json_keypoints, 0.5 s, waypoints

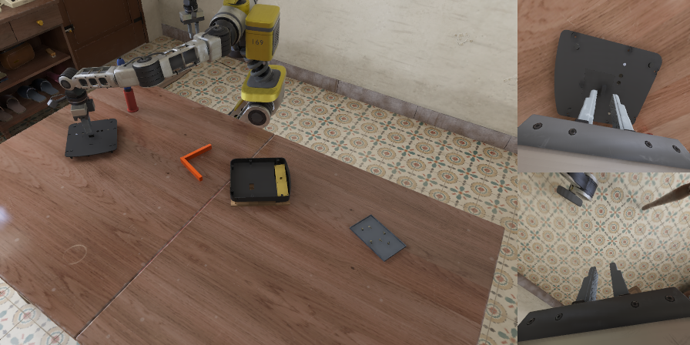R 351 -290 854, -1 0 -100, 74 68 -1, 23. L 495 497 832, 3 -2 -100, 45 -89 3, 26. Base. Camera -387 1496 1748, 15 -70 -70, -97 -22 1
{"right": {"points": [352.9, -290.2, 974.5, 335.6, -305.0, 854.7, 367.3, -276.0, 854.3]}, "left": {"points": [492.1, 499.5, 952.2, 505.4, 476.2, 833.1, 485.0, 517.0, 831.6]}, "base": [0.0, 0.0, 0.000]}

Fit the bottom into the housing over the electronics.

{"right": {"points": [352.9, -290.2, 976.0, 335.6, -304.9, 856.2, 367.3, -275.8, 855.8]}, "left": {"points": [492.8, 499.0, 918.8, 505.0, 475.5, 799.6, 484.6, 516.2, 798.2]}}
